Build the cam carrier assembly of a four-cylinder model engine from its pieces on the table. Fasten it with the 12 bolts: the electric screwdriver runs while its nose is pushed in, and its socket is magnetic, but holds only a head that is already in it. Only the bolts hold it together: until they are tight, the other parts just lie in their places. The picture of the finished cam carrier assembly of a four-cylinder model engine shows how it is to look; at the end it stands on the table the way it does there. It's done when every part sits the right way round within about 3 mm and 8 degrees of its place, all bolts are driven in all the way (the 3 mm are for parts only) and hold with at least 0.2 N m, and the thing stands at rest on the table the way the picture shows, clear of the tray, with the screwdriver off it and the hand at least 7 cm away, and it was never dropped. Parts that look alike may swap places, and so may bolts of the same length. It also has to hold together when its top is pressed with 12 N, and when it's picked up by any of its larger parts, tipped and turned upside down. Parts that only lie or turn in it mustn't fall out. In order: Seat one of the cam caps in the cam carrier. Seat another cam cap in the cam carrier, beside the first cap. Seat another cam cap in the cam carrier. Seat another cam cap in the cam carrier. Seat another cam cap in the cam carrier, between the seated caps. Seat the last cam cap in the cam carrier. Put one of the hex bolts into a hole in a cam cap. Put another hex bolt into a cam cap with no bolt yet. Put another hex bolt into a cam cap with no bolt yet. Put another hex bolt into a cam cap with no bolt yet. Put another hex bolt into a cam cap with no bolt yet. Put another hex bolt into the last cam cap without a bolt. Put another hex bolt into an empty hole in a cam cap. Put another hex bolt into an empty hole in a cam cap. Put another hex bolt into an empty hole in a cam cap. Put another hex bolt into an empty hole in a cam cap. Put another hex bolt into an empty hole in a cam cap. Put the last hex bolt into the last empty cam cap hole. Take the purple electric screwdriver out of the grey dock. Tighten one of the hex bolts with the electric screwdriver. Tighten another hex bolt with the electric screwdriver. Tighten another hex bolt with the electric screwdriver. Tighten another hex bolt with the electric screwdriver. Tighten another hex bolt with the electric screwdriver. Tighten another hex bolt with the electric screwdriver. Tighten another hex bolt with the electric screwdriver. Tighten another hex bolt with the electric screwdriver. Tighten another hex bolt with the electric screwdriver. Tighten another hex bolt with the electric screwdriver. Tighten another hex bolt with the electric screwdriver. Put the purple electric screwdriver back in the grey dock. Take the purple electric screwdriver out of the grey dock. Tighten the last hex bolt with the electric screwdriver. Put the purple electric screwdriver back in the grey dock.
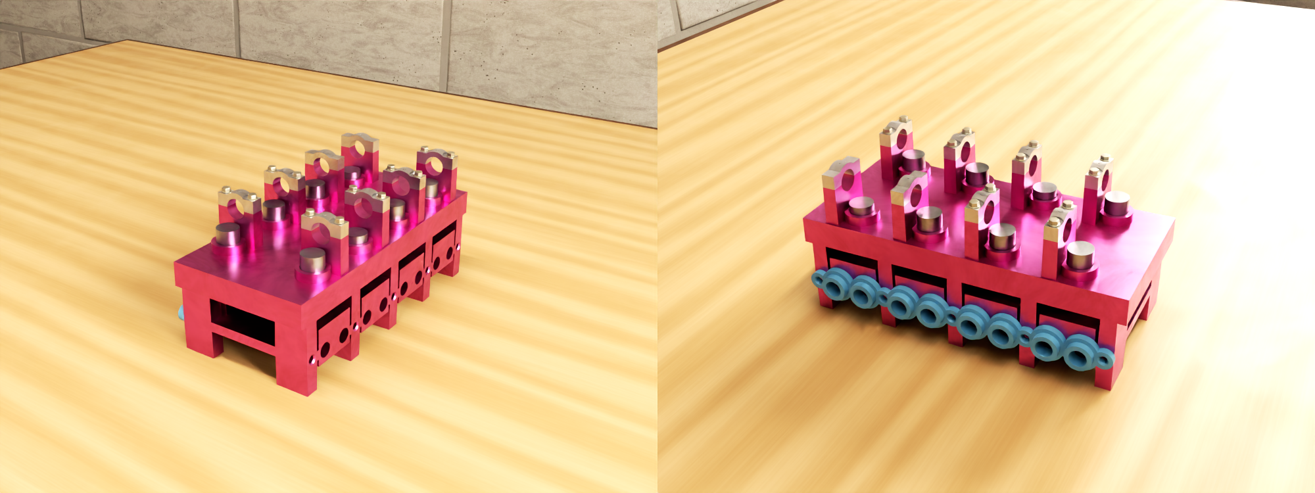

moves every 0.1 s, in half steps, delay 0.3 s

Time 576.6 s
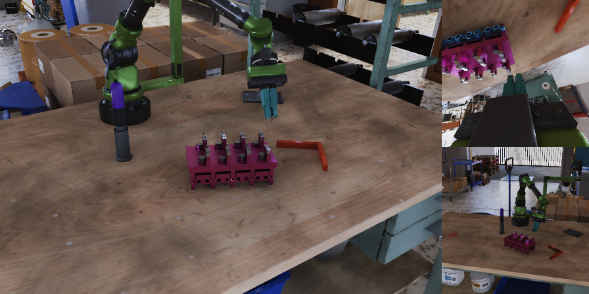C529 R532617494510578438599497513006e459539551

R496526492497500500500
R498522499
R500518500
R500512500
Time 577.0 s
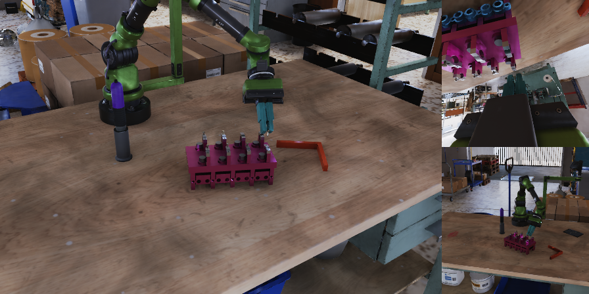C529 R530622488509574433599499512006e462542550

R499508502
R500504503
R502504501
hold
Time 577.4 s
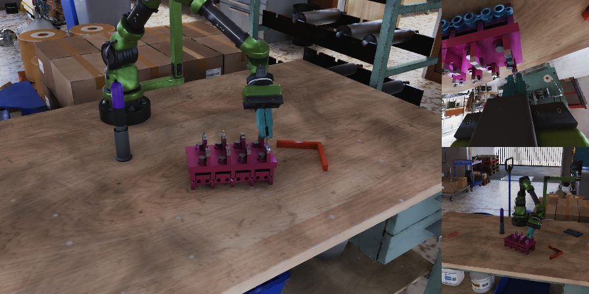C529 R530625488509574433599499512006e463542549

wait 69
R499502502
R498504503
R498504503
hold
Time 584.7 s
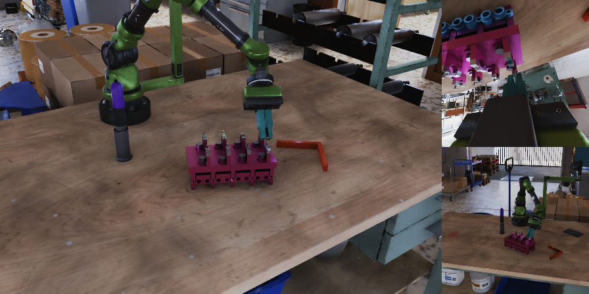C529 R530626488509574433599499512006e463543549

R500504500
R500504500
hold
R500502500
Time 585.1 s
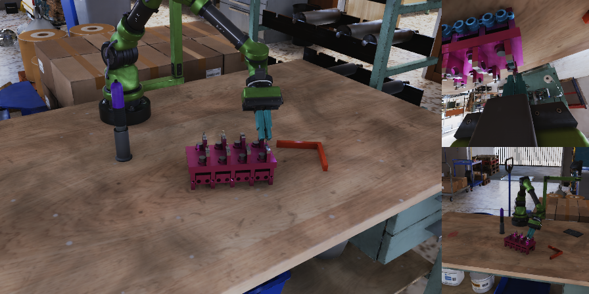C529 R530626489509574433599499512006e463543549

hold
R500502500
R500502500
hold
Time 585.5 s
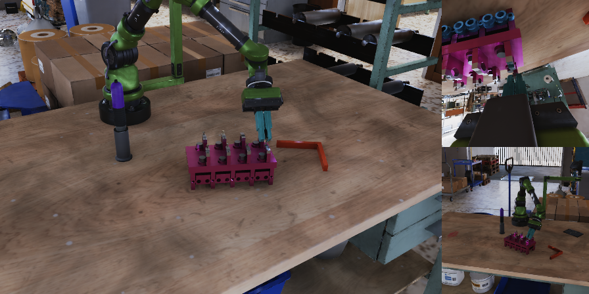C529 R530627489509574433599499512006e463543549

R500502500
hold
R500502500
hold
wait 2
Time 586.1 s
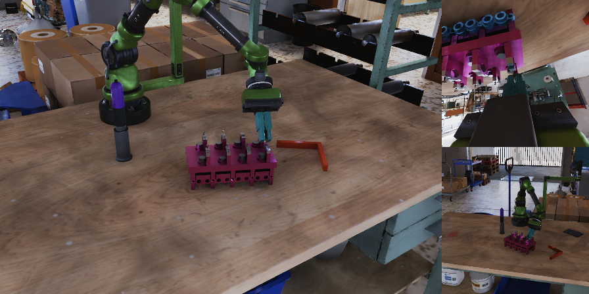C529 R530628489509574433599499512006e463543549

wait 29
R500502500
R502506501
R502508501
R503506500
R503504500
R500504500
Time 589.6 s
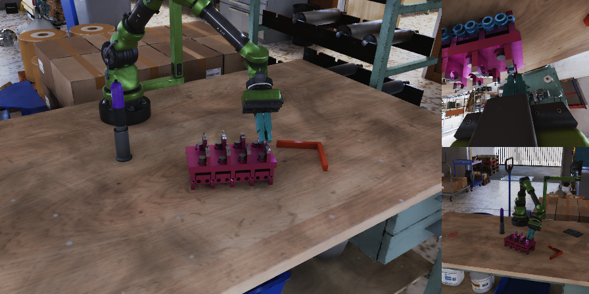C529 R530629489509574433599499512006e464543549

hold
hold
R500500500
hold
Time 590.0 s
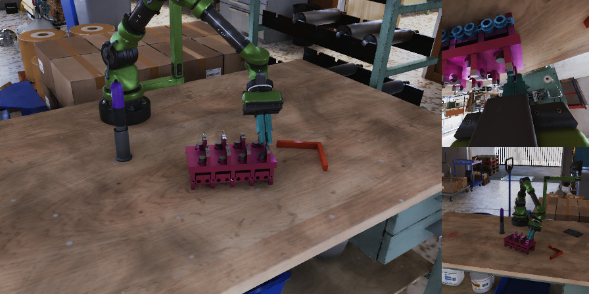C529 R530630489509574433599499512006e464544549

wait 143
R500502500500500500515
R500502500500500500505
R500500500
hold
hold
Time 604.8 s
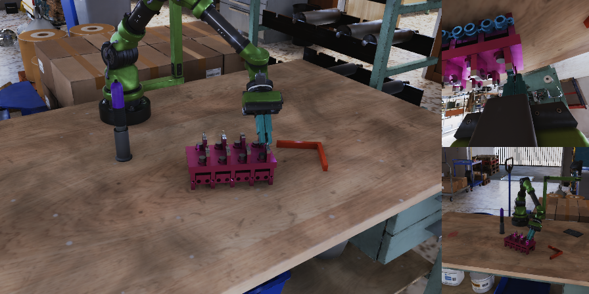C529 R530630489509574433599499512007e465544549

hold
R500498500
R500490500
R500476500
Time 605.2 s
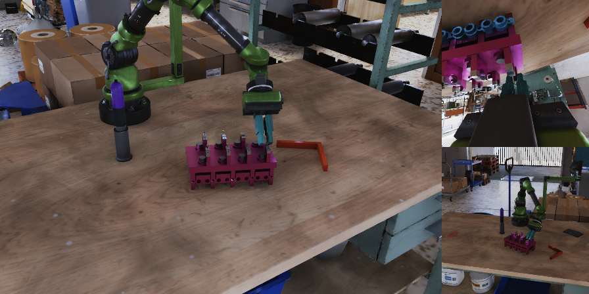C529 R530630489509574433599499512011e465544549

R500460500
R500446503498502499500
R503430512496504499500
R503418528491506498500
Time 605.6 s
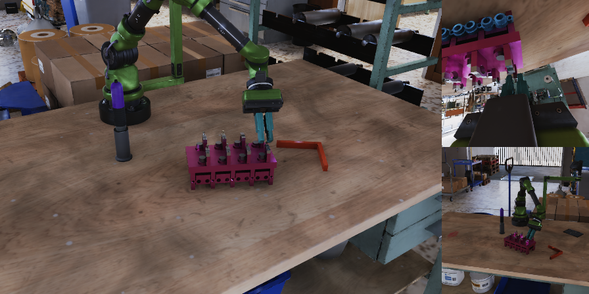C529 R530626489509573433599499512011e463542550

R506414545484512495500
R504416559478518493500
R501422570473522486500
R498428577469524481500
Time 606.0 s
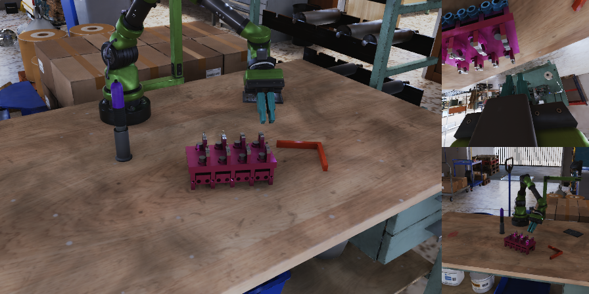C529 R531610493507570429600498509011e459537557

R498440580468526473500
R498452580467524467500
R498466577470522461500
R498476574470520457500
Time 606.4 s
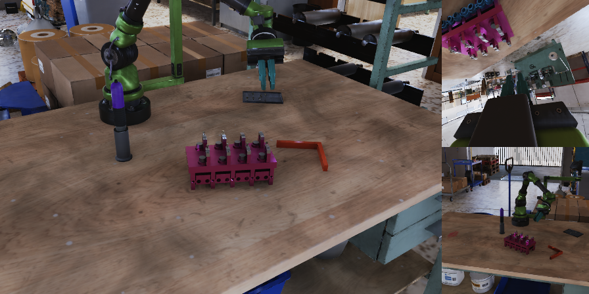C529 R531594509502553415599486494011e459533569

R497488572474516455500
R499496570479514453500
R501504567481512450500e522512517
R504512564484508449500e527516508
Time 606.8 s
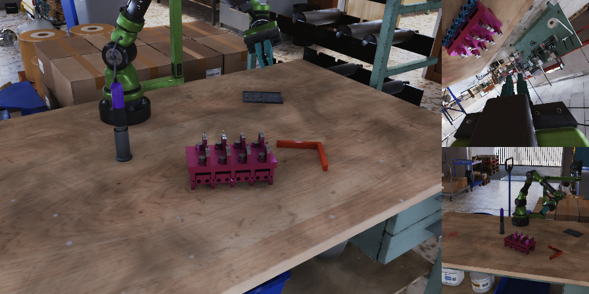C529 R530587526501532405588455485011e461533577

R505520562487506449500
R504526564491504447500e531522509
R504534564495502445500
R505540562497502445500e536528503
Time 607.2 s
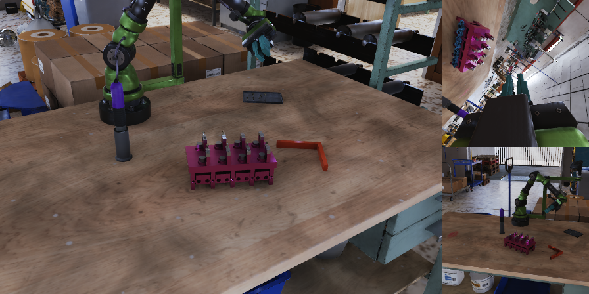C529 R530588540503519402563424488011e466536581

R508544565502502446500
R508550565506500447500
R507554566509500446500
R507556566512502446500e536536513
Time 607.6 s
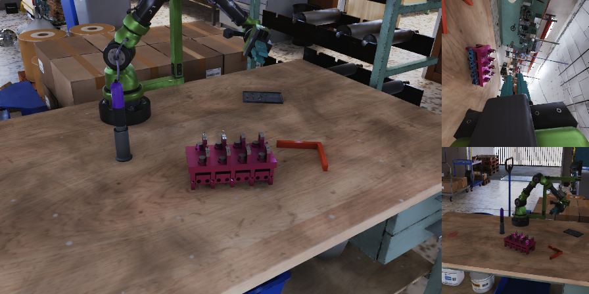C529 R531596554508513401527404490011e474542583

R507556566518502448500
R505558565521502450500
R507556566523504452500
R507554566525508451500
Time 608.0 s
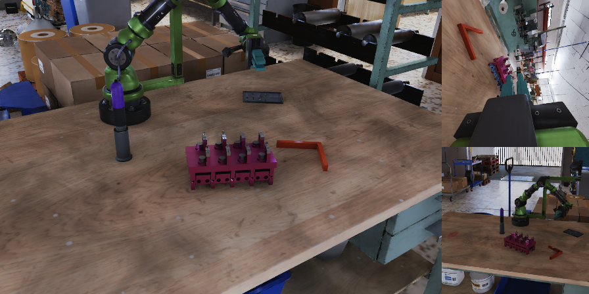C529 R533608569513516402487403482011e481550586

R508552567529510454500
R508550567532510456500
R508544567532512459500
R508538567534516460500
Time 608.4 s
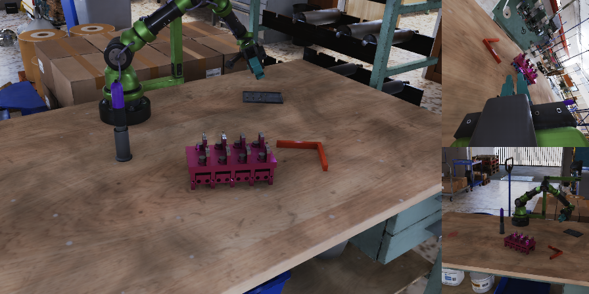C529 R534620583517528405452419467011e487558589

R510534569537518463500
R513530568537520466500
R514530567536524467500
R512530565536524467500
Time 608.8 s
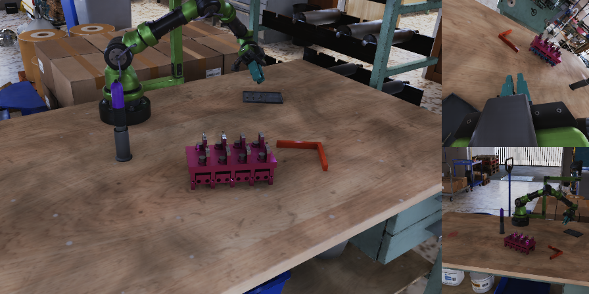C529 R536629599518545413427447457011e492566591

R513530561536524470500
R515534555535526474500
R516538545530522481500
R513542535522518484500
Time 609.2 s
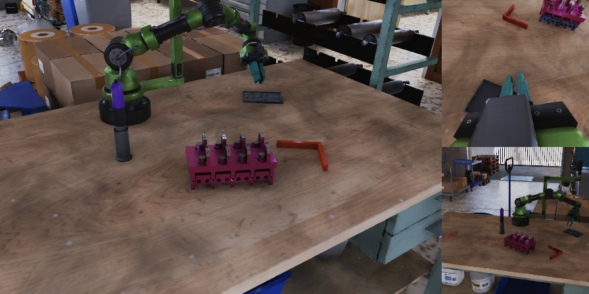C529 R539635613517564425410479462011e495574592

R508540522515510491500
R504534511508504496500
R503526502
R502520501
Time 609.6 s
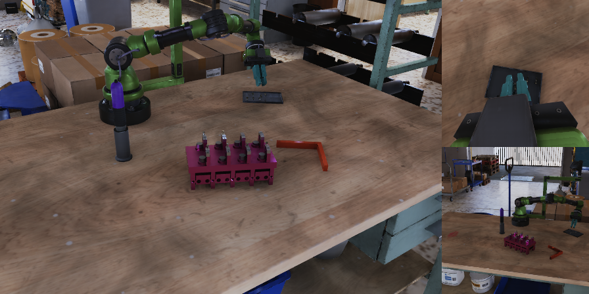C529 R542644622515575436403498475011e498583592

R500512500
hold
hold
hold
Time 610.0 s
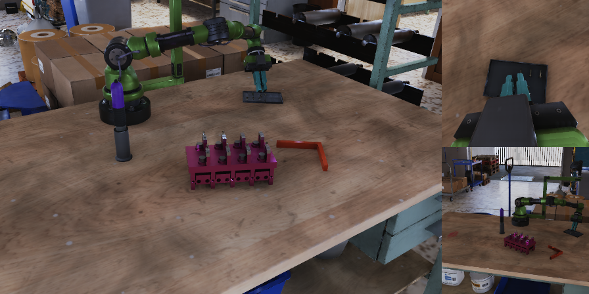C529 R542649623515577438403500476011e499586592

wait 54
R500502500500502500500
R500504500498506499500
R500506500498506499500
R500508500500504500500
R500510500
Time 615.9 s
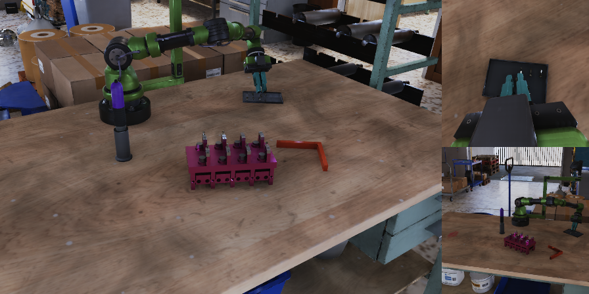C529 R542649623515577437403500477011e499586593

R500508500
R500506500
hold
hold
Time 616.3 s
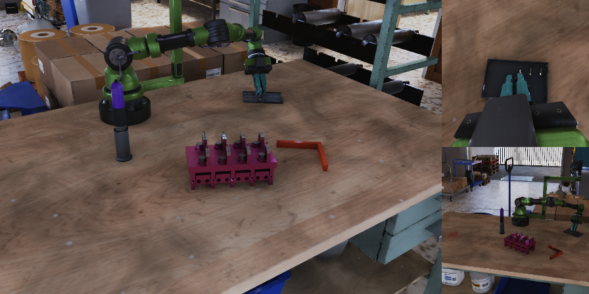C529 R542651623513576437402500479011e499587594

R500502500
hold
hold
hold
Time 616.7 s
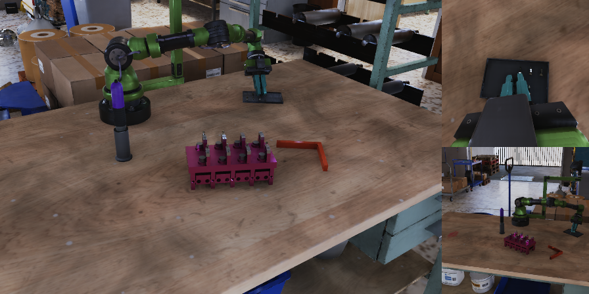C529 R542652623513576437402500479011e499588593

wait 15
R503500500
hold
hold
R500500500500500500489
hold
hold
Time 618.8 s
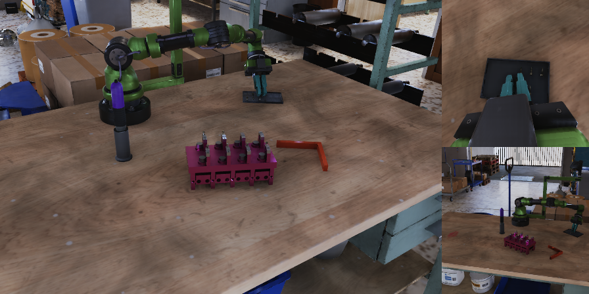C529 R542652623513576437402500479011e499588594

hold
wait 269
R500492500
R500482500
R498466499
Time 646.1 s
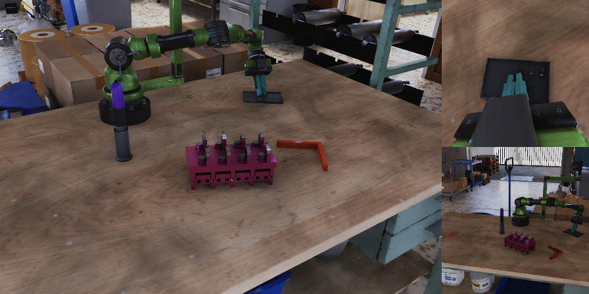C529 R542652623513576437402500479006e499588594

R495452494498500503500
R489442479493500509500
R481438462488502516500
R472438442485504526500
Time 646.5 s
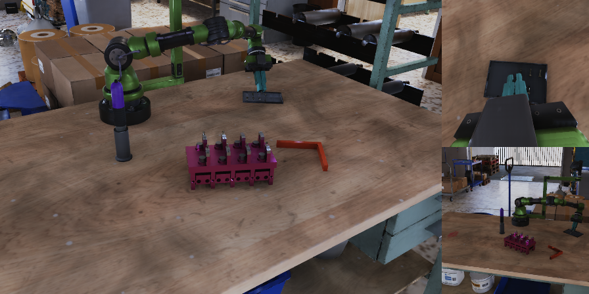C529 R542645623513576436402499479006e498583593

R462442425481506534500e483448479
R458450414483510538500
R456456410488516539500
R455460409490520538500
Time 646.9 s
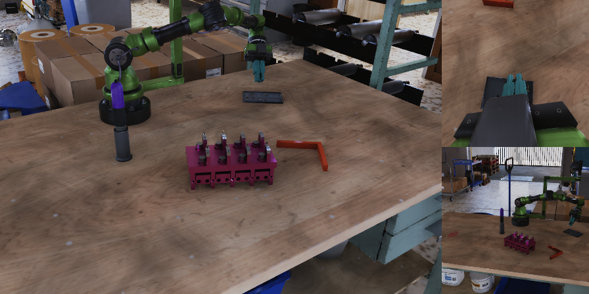C529 R535631608496569427404476483006e494571590

R453464407496524538500
R453464407503528535500
R453464410510532533500e473458473
R455464414515536529500
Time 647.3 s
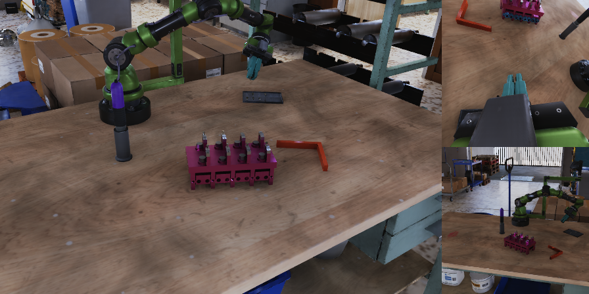C529 R525622588466560428413450499006e490561584

R458464417522538524500e473464476
R462468419528540517500e471466475
R466470423531540509500e473472473
R472472425533540503500
